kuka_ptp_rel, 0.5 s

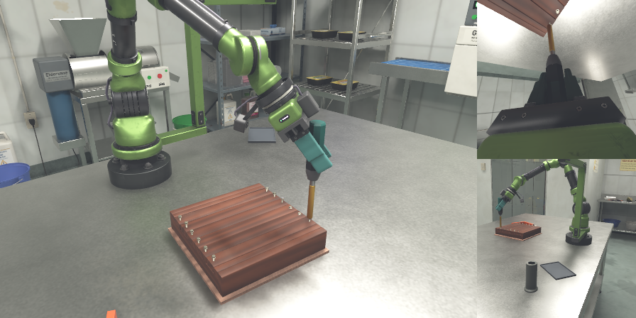R joints 21 23 36 102 3 30 -48, 506 139 183, 47 38 -80, -64 77 -1, 32. Camera 847 -312 432, -72 56 -41, 62 78 -2

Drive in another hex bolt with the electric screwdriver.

PTP_REL {A1 -0.04, A2 0.09, A3 -0.01, A4 0.14, A5 0.05, A6 -0.26, A7 0.06}
GRIP(0.3)
